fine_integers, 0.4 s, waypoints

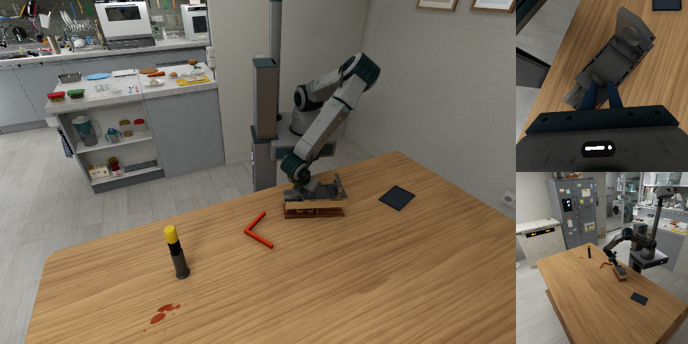R -20 -364 138, 42 40 -81, 67 -75 -3, 20. Base. Camera -304 -1138 811, 9 80 -59, 99 -12 -2
-1964,-36366,13772,-26040,-9805,-8175,2007,0,0,0

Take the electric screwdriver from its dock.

-1968,-36378,14155,-26023,-9772,-8253,1107,1,-1,0
